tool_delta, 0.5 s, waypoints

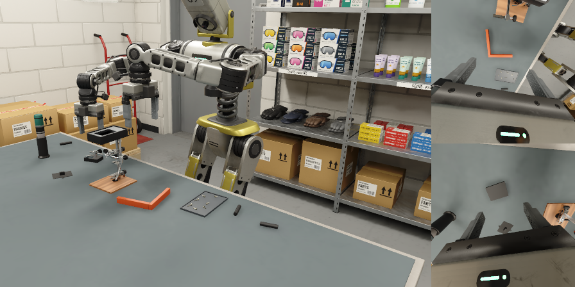R -499 462 1445, 0 100 0, 93 0 -36, 84. L -230 321 1146, 0 100 0, 54 0 84, 110. Base. Camera 595, 1 33 94, 100 -2 0

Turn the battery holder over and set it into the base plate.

R517484591501500491500 B500500500
